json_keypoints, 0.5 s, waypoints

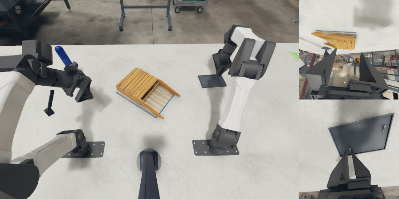R 474 -425 792, 4 1 -100, -7 100 1, 14. L 247 256 940, 45 -48 -75, 75 66 3, 70. Camera -90 -1 1392, 55 -1 -84, -2 -100 0
{"right": {"points": [468.6, -426.2, 911.9, 475.2, -442.0, 791.9, 472.7, -408.4, 792.1]}, "left": {"points": [192.7, 313.6, 1030.5, 280.4, 285.5, 941.4, 212.7, 226.3, 938.8]}}

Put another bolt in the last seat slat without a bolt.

{"right": {"points": [469.9, -425.9, 905.8, 475.9, -441.6, 785.8, 473.9, -408.0, 786.0]}, "left": {"points": [192.7, 313.6, 1030.6, 280.4, 285.5, 941.5, 212.6, 226.4, 938.8]}}
